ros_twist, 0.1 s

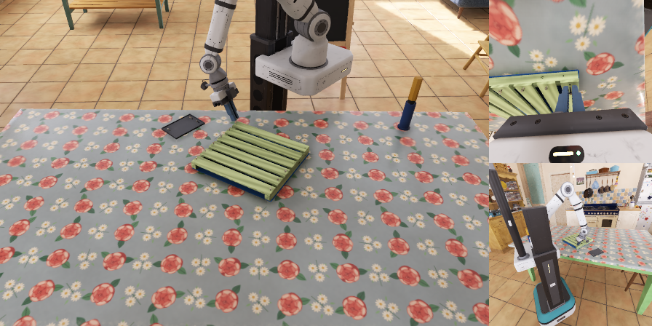R 24 -408 823, 44 9 -90, -21 98 0, 6. Base. Camera 957 -1316 1672, -54 55 -64, 72 69 0

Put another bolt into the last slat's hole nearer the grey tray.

twist: {linear: {x: -0.001, y: 0.002, z: -0.016}, angular: {x: 0.00, y: 0.00, z: 0.00}}
gripper: {position: 0.000}
cmd_vel: {linear: {x: 0.000, y: 0.000}, angular: {z: 0.00}}
